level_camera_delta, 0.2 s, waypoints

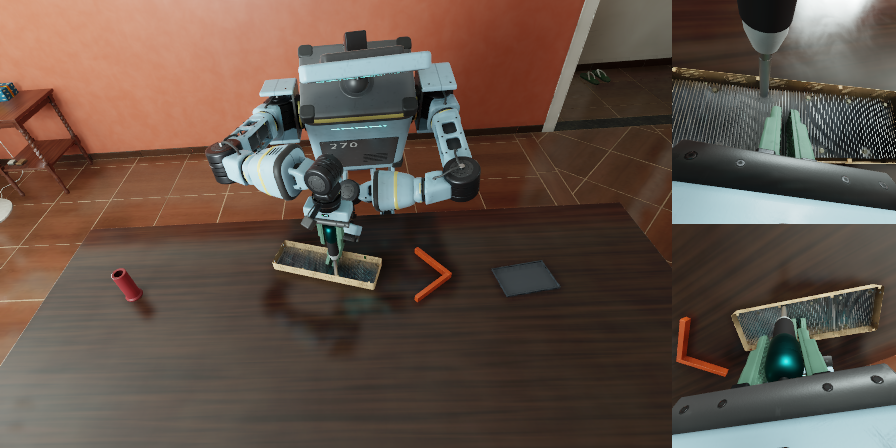R -68 720 687, 0 100 -1, -96 0 27, 34. L -79 858 731, -31 70 -65, -90 0 44, 9. Base. Camera 887, -6 69 72, 100 8 0

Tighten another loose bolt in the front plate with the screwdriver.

R500505499500500500486 L501506500501500499501
